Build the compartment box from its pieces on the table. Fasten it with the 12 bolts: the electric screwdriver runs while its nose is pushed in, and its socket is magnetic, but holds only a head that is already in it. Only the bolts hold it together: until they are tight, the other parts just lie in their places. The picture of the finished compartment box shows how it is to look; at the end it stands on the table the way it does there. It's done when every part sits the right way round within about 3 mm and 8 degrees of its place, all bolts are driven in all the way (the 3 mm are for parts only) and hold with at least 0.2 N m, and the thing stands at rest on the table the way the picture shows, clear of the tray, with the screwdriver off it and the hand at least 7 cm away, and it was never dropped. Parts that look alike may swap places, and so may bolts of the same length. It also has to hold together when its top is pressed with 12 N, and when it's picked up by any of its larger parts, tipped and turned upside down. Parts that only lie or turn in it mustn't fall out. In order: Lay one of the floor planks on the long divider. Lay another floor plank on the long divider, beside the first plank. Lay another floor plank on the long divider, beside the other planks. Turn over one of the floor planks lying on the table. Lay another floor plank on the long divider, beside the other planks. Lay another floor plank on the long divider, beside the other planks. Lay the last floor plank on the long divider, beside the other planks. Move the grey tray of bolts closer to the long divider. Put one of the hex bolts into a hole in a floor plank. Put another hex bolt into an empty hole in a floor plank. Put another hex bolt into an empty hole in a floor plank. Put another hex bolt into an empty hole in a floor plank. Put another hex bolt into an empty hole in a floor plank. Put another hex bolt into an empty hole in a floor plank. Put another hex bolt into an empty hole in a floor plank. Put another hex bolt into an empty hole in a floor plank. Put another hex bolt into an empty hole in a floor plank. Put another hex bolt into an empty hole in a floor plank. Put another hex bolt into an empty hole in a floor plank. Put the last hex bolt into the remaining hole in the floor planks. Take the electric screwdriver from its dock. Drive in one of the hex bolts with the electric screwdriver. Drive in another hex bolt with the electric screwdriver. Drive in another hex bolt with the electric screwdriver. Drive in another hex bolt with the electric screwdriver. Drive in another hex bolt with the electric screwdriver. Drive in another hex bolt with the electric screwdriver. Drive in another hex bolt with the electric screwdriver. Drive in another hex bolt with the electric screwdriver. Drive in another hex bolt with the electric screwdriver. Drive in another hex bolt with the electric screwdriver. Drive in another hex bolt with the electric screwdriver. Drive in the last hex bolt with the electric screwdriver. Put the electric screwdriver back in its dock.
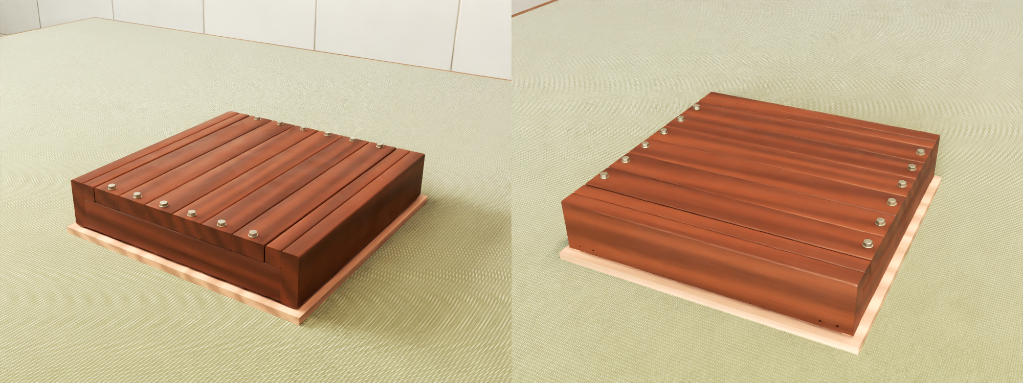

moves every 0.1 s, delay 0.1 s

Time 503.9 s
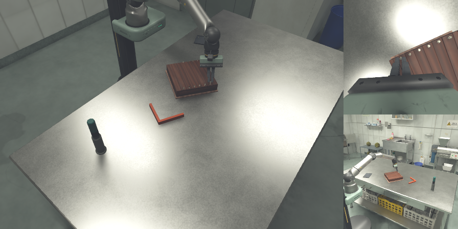C549 R551717497505595469401509510007e502638590

hold
R500501500
R500505500
R500508500
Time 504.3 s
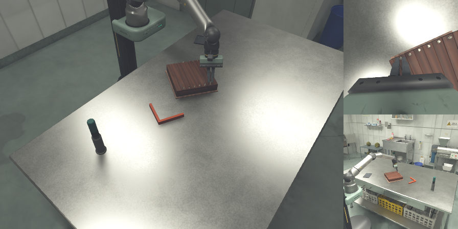C549 R551718497505595469401509510007e502639590

R500507500
R500504500
hold
R500501500500500500505
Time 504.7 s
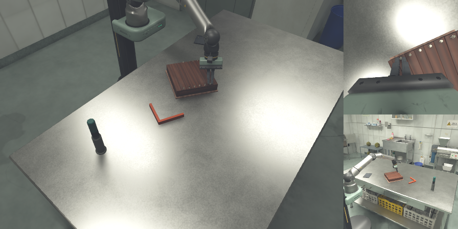C549 R551720497505595469401509510007e503640590

hold
hold
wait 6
R500497502500499501500
R501489506499496502500
